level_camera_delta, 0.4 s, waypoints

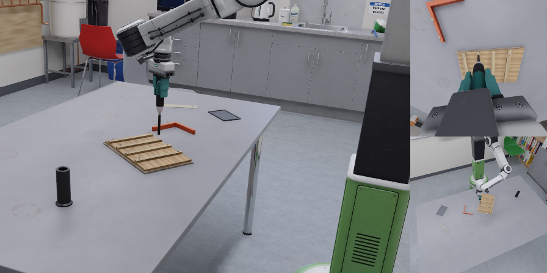R -138 469 1762, 0 100 0, 68 0 -73, 31. Base. Camera 682, 2 34 94, 100 -7 0

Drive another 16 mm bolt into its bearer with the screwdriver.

R498507498500500500469
